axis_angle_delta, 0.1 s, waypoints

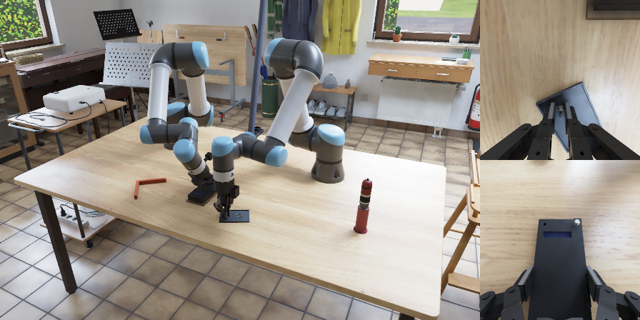R 402 1 32, -58 0 -82, -1 100 0, 71. L 554 165 28, 0 0 -100, -100 0 0, 14. Camera 1565 768 819, -79 -42 -44, -46 89 -2

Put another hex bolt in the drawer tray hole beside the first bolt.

right position: 0.0 0.0 0.1; rotation: -0.09 -0.84 -0.54 0.2; gripper: 6.0
left gripper: 0.7
